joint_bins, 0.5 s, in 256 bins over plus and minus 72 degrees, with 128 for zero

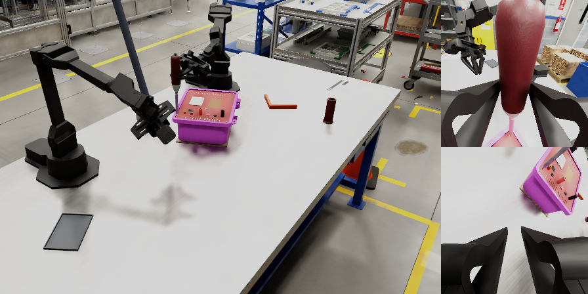R joints 12 -5 114 39 77 20, 339 -286 171, -15 59 -79, 39 77 50, 18. L joints 59 14 88 76 43 92, 236 -83 278, -21 -93 -31, -98 22 1, 34. Camera 1162 -1195 852, -47 72 -52, 83 56 3

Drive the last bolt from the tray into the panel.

140 119 119 81 136 103 70 128 128 129 129 128 127 93
